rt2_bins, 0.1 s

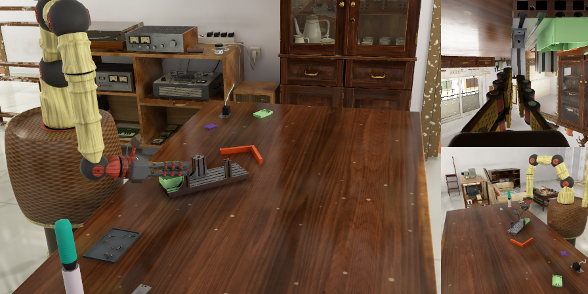R 489 -110 102, 70 66 -26, -69 72 -2, 6. Base. Camera 1052 -1520 809, -27 88 -39, 96 27 -4

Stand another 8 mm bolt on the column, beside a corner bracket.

0 127 128 128 128 128 128 248 128 128 128
